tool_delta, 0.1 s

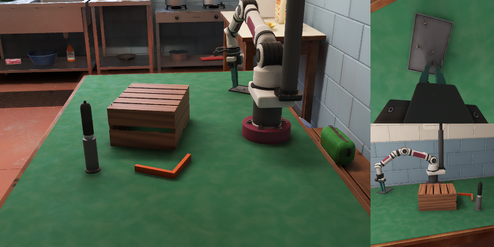R 226 588 1872, 9 99 -5, -42 -1 -91, 15. Camera 1376, -1 39 92, 100 2 0

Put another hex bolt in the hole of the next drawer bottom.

R501500505500500499500
